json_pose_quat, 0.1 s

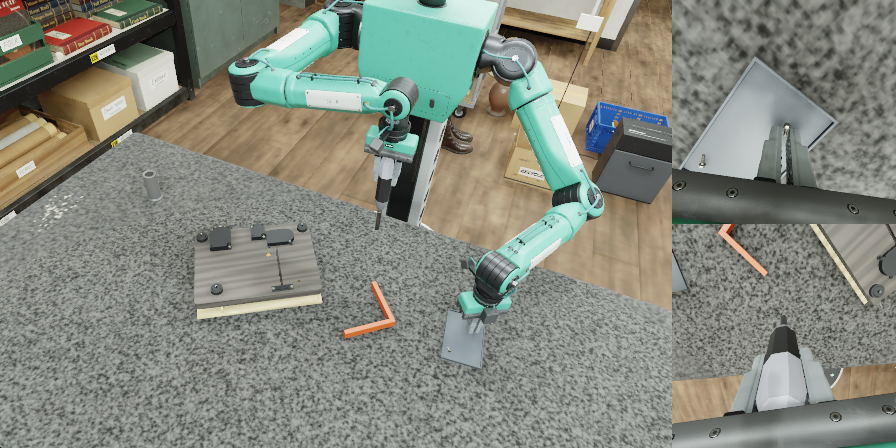R 486 60 1058, 0 0 -100, 9 -100 0, 32. L 591 368 775, 2 1 -100, -57 82 0, 6. Base. Camera 1359 272 1751, -67 -25 -69, -40 91 6
{"right": {"position": [0.486, 0.060, 1.058], "rotation": [0.000, 0.999, 0.043, 0.002], "gripper": 0.032}, "left": {"position": [0.591, 0.368, 0.775], "rotation": [0.010, -0.298, 0.955, 0.003], "gripper": 0.006}, "base": [0.000, 0.000, 0.000]}

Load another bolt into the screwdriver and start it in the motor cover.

{"right": {"position": [0.486, 0.060, 1.060], "gripper": 0.022}, "left": {"position": [0.591, 0.368, 0.776], "gripper": 0.008}}
